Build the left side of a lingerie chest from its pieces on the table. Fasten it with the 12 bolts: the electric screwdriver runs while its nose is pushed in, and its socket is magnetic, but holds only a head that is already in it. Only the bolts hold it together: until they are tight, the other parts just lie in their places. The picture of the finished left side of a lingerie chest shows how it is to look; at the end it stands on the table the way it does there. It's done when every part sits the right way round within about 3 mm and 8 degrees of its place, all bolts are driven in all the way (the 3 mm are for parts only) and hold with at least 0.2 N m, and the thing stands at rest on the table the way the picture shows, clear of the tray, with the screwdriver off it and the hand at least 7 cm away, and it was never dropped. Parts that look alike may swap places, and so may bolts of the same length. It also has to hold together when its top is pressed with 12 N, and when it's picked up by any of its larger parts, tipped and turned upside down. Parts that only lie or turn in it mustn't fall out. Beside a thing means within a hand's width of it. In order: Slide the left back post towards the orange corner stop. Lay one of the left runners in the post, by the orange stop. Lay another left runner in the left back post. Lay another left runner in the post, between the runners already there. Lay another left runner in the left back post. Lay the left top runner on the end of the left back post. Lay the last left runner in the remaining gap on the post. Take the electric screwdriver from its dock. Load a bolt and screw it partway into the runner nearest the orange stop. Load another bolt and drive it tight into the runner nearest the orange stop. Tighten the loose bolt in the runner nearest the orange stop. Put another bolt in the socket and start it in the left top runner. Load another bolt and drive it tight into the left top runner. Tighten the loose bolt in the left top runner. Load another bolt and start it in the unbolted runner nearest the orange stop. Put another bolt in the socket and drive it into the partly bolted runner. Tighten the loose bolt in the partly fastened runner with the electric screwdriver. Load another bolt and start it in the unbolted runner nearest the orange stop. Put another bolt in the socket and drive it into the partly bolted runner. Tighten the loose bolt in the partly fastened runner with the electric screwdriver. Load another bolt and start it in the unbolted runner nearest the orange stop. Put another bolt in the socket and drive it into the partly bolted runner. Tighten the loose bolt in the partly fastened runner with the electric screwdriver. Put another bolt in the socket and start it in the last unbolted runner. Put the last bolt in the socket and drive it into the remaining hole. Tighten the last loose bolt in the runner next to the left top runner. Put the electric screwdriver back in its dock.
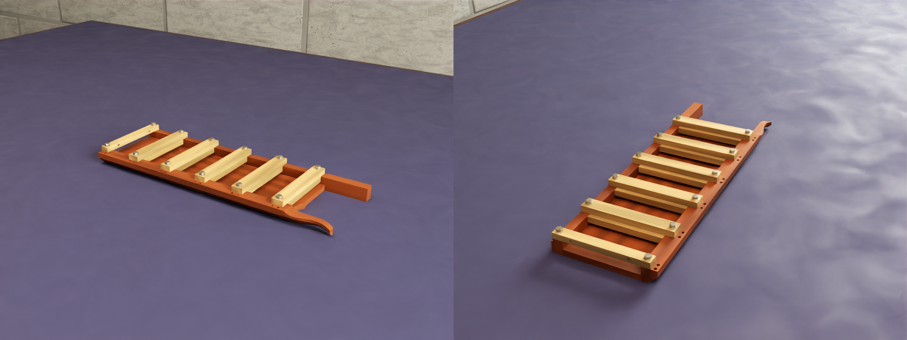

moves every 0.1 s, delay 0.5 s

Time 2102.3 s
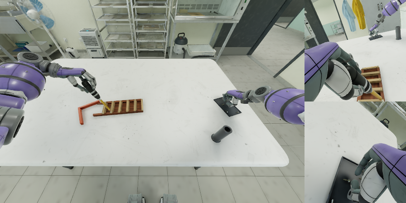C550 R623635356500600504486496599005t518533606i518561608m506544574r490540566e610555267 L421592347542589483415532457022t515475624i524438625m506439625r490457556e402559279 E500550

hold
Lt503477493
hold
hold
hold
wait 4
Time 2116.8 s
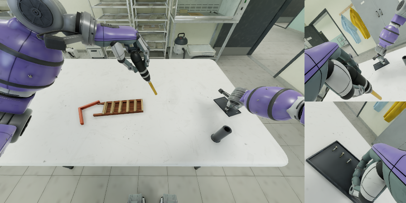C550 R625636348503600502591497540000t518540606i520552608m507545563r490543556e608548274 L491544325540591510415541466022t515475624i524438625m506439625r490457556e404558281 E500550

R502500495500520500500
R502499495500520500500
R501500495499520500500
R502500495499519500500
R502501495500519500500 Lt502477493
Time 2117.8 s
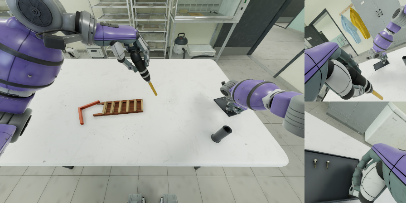C550 R627636343503600499596497472000t518540606i520552608m507545563r490543556e596553284 L491544325540591510415541466022t515476624i524438625m507439626r490457556e404558282 E500550

Rt500499500i500501500
hold
Rt500498500i500502500
Rt500497500i500503500
Rt500492500i499508500m500499505r500498504
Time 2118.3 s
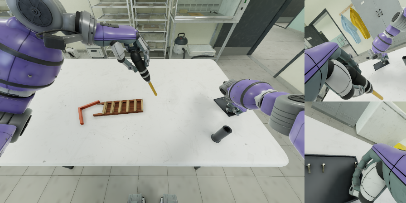C550 R627638342503600499593497463000t518540606i520552608m507545563r490543556e593556285 L491544325540591510415541466022t515475624i524438625m507439626r490457556e404558281 E500550

Rt500494500m500499506r500499505
Rm500500506r500499505
Ri499502500m500500506r500499506
Rm500500505 Lt503477494i498509497
Rm500499504r500499504
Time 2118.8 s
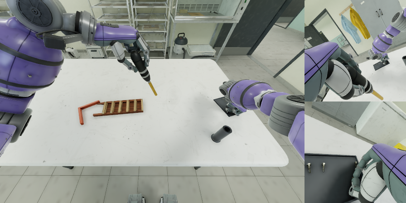C550 R627638342503600499593497463000t518538606i520554608m507545563r490543556e593556285 L491544325540591510415541466022t515475624i524438625m507439626r490457556e404558281 E500550

Rm500500502
hold
Rm500500501 Lt501477493
hold
Lm499512495
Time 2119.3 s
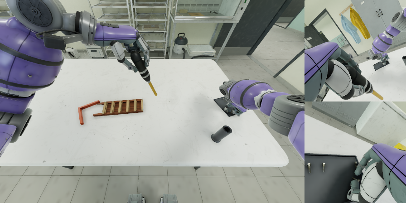C550 R627638342503600499593497463005t518532606i518561608m507544572r490541564e593556285 L491544325540591510415541466022t515475624i524438625m507439626r490457556e404558281 E500550

hold
hold
hold
Lt500478493
hold
hold
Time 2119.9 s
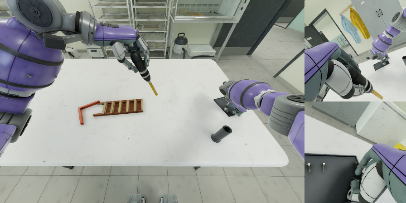C550 R627638342503600499593497463005t518532606i518561608m507543574r490541566e593556285 L491544325540591510415541466022t516475625i523438625m507439626r490457556e404558281 E500550

hold
Lm499512494
hold
hold
hold
Lm500511495
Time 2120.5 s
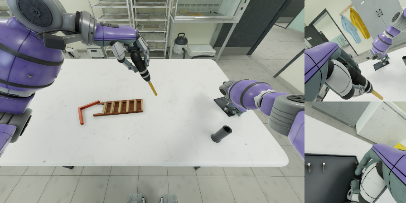C550 R627638342503600499593497463005t518532606i518561608m507543574r490541566e593556285 L491544325540591510415541466022t516475624i523438625m506439626r490457556e404558281 E500550

Li499509497
hold
hold
hold
hold
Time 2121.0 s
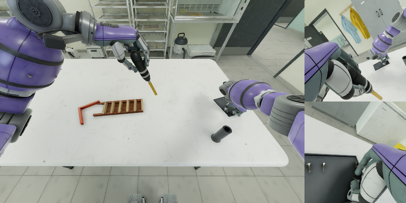C550 R627638342503600499593497463005t518532606i518561608m507543574r490541566e593556285 L491544325540591510415541466022t516475624i523438625m506439626r490457556e404558281 E500550

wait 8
R500498500
R500495500
R500491500
R501488499 Lt500478493
R501485500
R500482500t500498500i500502500e508486498
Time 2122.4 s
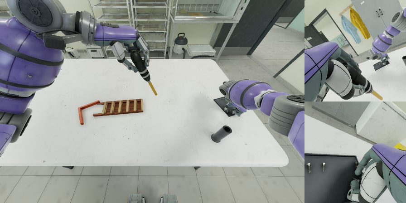C550 R627638342503600499593497463005t518532606i518561608m507543574r490541566e593555285 L491544325540591510415541466022t516475624i524438625m506439626r490457556e404558281 E500550

R500483500499498501500t500496500i500504500 Lt501478494m499512494
R501486500498495501500
R502493500497490503500
R501496502497485504500
R501499502497483505500
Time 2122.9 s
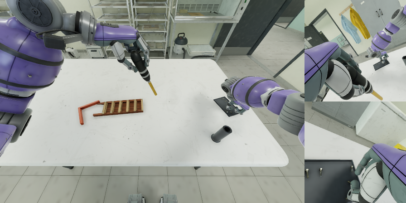C550 R627631342503600499593497463006t518532606i518562608m507543574r490541566e597551284 L491544325540591510415541466022t515475624i524438625m506439626r490457556e404557281 E500550

R500500502497481505500
R500501502497481506500
R500501503498481506500
R501501503498481505500
R502502503499482505500
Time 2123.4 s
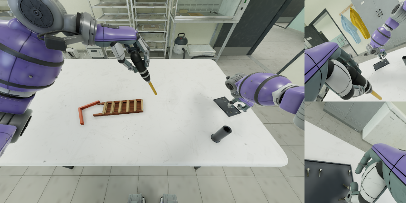C550 R627628343499600495598500482011t518528606i518565608m507543574r490541566e602547281 L491544325540591510415541466022t515476624i524438625m506439625r490457556e404558281 E500550

R501502503499481505500
R501501502500481505500
R501501501501480505500e510494489
R502501501501481505500
R501500502501481505500
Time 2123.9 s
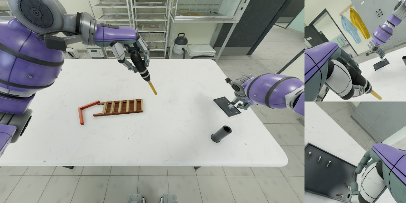C550 R627628344492599489598509516011t518528606i518565608m507543574r490541566e606546276 L491544325540591510415541466022t515476624i524438625m506439625r490457556e404558281 E500550

R501501501501481505500
R501501501502481505500 Lm500511495
R501501501503482505500
R501501500504481504500
R501501500504481503500
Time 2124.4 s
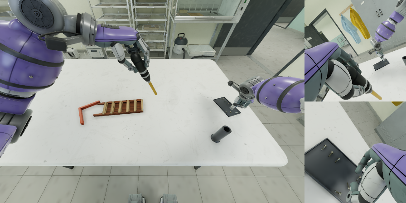C550 R628629345488598486586517548011t518528606i518565608m507543574r490541566e611544271 L491545326540591510415541466022t515476624i524438625m506439625r490457556e404558281 E500550

R501500500504481503500 L500499500
R501500500504481503500
R500501499504481503500
R500501499504481502500
R499501499505481501500
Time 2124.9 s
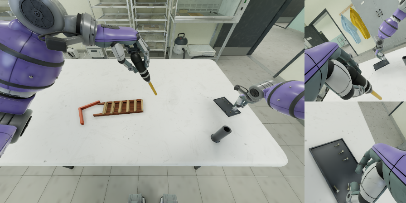C550 R628630345486598486563520575011t518528606i518565608m507543574r490541566e614545266 L491545326540591510415541466022t515476624i524438625m506439625r490457556e404558281 E500550

R499500499505481501500 Lt502477494
R500500498505481501500
R500501498505481500500
R499501498506481499500
R498501498506480499500
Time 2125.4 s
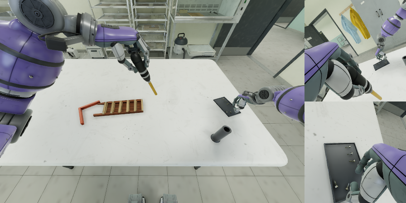C550 R628630345486598487537517591011t518528606i518565608m507543574r490541566e616546263 L491545326540591510415541466022t515476624i524438625m506439625r490457556e404558281 E500550

R499501498505481498500
R499502498505481498500e499506500 Lt502477493
R499502498506482497500
R499501498506483497500
R500500498505484496500
